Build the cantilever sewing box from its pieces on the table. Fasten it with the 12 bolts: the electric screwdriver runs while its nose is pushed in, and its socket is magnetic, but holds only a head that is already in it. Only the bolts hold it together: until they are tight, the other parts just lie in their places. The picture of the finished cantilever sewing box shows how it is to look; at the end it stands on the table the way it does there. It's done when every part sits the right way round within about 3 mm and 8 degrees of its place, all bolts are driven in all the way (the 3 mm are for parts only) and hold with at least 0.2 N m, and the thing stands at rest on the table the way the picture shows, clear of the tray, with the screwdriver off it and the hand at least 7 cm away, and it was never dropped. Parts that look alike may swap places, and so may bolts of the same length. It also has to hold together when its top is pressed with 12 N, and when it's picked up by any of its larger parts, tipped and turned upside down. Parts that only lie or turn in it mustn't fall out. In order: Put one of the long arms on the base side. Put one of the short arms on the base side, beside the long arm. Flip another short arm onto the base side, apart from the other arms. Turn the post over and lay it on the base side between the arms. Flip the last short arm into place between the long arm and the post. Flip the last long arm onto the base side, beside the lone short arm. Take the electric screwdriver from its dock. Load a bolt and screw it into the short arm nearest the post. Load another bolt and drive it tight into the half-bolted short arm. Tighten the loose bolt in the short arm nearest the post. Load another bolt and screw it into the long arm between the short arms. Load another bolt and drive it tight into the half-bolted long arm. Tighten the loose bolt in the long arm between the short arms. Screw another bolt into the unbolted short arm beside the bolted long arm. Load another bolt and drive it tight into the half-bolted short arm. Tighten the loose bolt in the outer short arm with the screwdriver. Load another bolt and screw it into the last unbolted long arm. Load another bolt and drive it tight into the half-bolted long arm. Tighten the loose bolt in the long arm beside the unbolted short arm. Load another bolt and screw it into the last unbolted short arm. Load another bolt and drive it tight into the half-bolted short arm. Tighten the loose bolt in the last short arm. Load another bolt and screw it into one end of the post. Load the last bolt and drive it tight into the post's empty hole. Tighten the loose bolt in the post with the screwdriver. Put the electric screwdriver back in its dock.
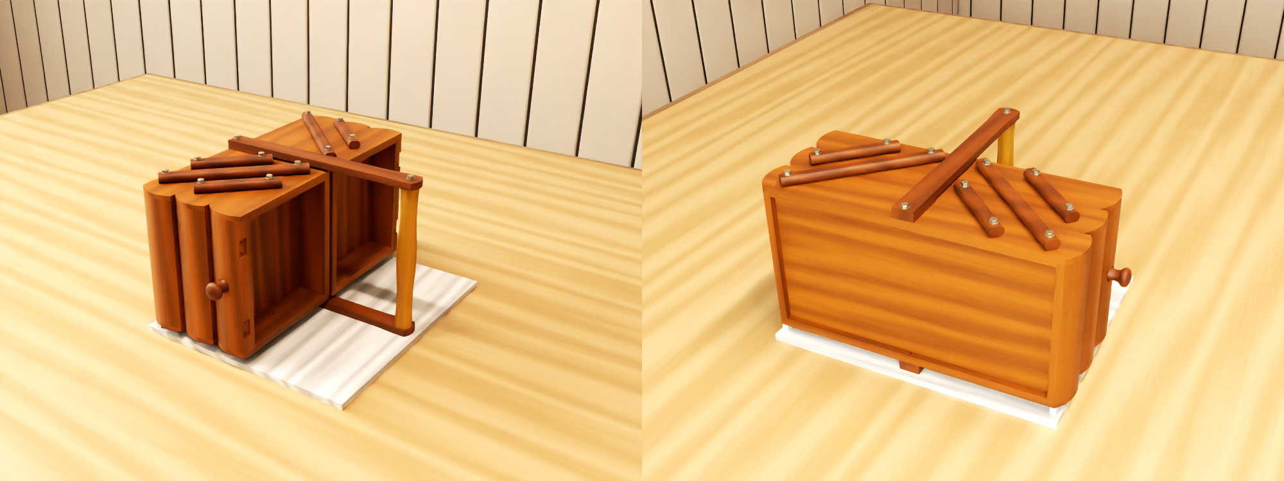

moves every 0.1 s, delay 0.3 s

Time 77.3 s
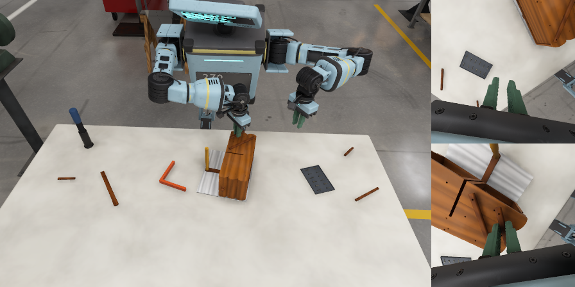C546 R520723484500600500447500585011e444657481 L579696470500600500448500585017e640649515

R501505497
R500505498499501499500e500499500
R500504499
R500503500500500500500
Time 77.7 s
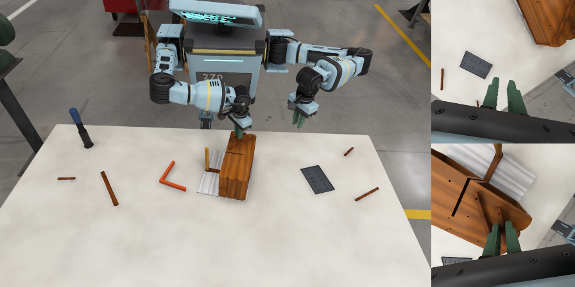C546 R521724482500600500447500585011e445658481 L579696470500600500448500585017e640649515

R500503500
R500503500
R500503500
R500503500
